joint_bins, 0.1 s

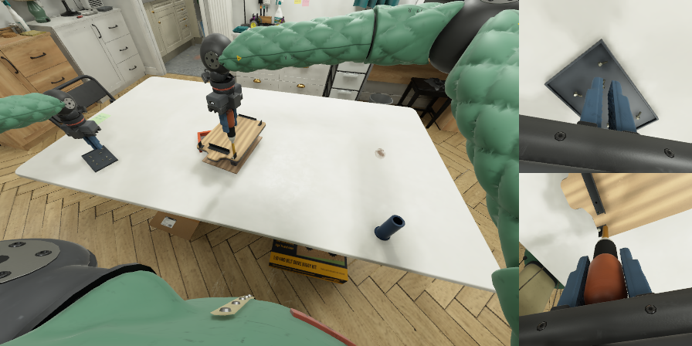R joints 103 4 -98 99 -78 82 20, 625 249 227, -1 -3 -100, 95 -30 0, 35. L joints 44 91 -60 85 93 -73 8, 575 882 39, 0 0 -100, 26 -97 0, 9. Torso joints 607. Camera 136 28 602, 63 15 -76, 24 -97 0

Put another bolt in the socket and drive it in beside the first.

128 128 128 128 128 128 128 0 128 128 128 128 128 128 128 22 128
